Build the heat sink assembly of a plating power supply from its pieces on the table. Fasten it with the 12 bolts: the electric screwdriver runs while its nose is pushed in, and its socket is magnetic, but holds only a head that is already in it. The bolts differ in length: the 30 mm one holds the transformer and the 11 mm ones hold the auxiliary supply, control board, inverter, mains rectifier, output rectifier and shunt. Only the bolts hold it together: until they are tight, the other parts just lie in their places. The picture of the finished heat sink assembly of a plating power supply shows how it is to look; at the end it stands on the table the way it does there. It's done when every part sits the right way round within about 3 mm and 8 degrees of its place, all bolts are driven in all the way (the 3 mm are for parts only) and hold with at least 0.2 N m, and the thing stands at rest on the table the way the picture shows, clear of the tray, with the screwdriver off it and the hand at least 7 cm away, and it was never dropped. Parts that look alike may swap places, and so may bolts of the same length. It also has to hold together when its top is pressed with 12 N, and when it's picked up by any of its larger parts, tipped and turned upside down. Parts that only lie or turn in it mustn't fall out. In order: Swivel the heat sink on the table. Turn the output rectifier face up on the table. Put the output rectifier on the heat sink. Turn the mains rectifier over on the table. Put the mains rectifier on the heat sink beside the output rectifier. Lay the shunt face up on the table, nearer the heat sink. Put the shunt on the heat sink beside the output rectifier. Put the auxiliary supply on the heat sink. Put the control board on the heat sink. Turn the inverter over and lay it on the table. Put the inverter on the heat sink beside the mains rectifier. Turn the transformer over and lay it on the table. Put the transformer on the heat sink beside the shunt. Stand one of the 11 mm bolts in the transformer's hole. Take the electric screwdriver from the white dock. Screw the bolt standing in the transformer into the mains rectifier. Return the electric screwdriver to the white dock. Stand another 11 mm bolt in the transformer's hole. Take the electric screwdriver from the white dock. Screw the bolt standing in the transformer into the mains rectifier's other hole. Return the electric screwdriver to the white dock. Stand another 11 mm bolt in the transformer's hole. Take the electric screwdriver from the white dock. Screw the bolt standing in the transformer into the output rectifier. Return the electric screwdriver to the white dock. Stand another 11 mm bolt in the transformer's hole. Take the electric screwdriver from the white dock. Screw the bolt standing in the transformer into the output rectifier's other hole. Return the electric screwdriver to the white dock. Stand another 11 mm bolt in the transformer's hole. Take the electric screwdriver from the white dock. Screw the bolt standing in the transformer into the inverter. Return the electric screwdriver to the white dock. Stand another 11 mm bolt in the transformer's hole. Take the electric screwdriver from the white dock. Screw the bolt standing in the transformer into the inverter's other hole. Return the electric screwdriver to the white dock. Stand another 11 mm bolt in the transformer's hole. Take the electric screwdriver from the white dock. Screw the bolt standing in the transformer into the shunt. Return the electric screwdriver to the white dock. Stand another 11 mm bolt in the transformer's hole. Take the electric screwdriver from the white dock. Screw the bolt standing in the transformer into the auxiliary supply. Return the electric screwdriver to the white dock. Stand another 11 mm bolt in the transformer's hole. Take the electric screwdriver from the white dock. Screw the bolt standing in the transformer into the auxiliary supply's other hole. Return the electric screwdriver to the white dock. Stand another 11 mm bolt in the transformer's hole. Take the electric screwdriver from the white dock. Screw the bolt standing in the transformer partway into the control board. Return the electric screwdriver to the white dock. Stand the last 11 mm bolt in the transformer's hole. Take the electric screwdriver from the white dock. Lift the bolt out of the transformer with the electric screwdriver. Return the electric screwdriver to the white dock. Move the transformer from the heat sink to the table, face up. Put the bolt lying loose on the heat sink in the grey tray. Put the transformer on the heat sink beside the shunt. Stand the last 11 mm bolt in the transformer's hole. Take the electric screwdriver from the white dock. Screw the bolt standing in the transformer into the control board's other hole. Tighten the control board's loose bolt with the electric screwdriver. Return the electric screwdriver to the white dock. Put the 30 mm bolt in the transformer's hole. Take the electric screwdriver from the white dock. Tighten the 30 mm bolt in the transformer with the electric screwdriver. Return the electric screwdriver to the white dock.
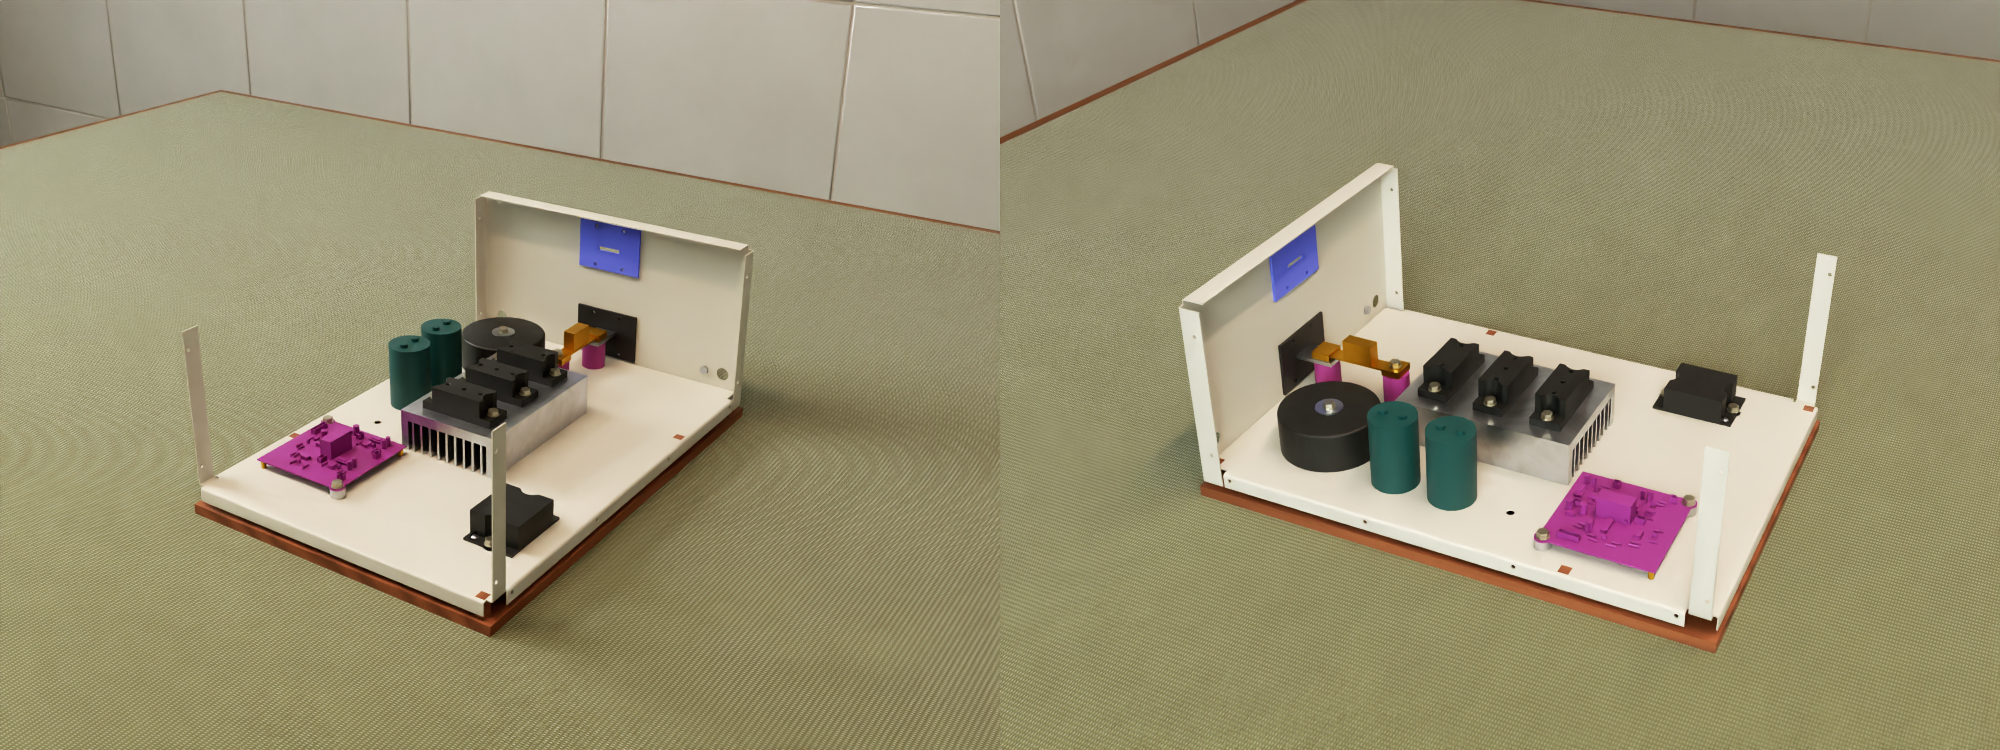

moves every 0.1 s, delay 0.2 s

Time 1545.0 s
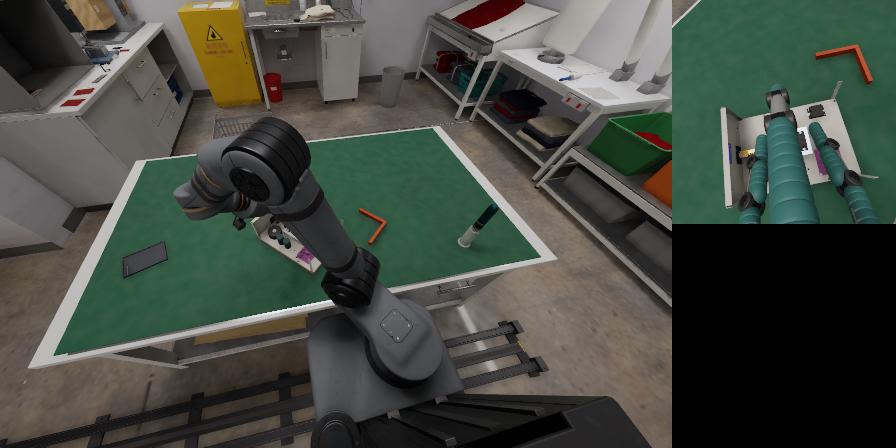C553 R467629377539568562591464481062e483545313

R549500499483501510500
R549501498483501511500
R548501498483501511500
R548501498483500510500
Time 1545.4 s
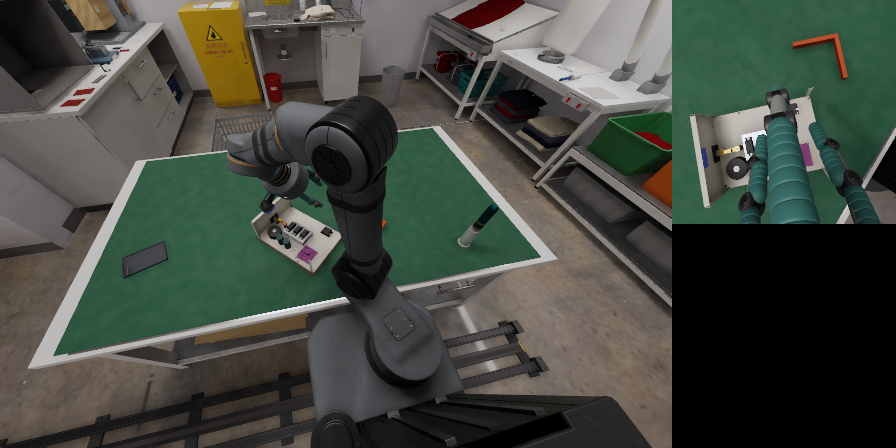C553 R487626376529585544596474489062e510540312

R549501498484500510500
R549501498486500509500
R549501499489500506500
R549501499492500504500
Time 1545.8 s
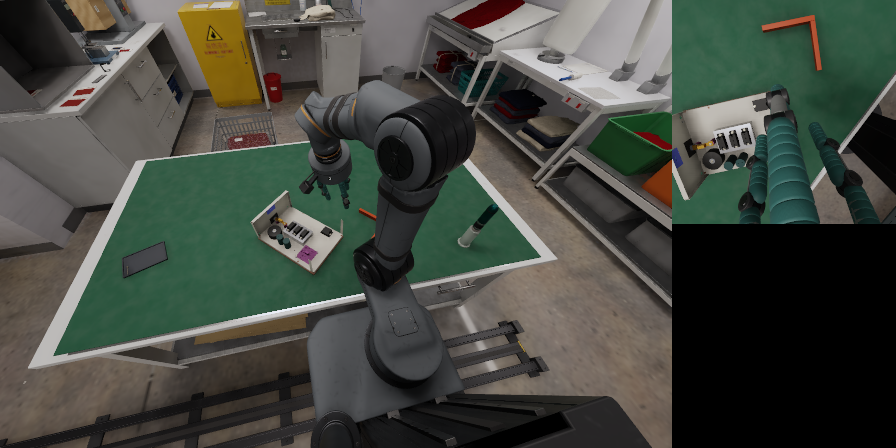C553 R508626375513597521599488493062e529539312

R549501499494500503500
R550500499496500502500
R551500499496501502500
R550500499496500502500
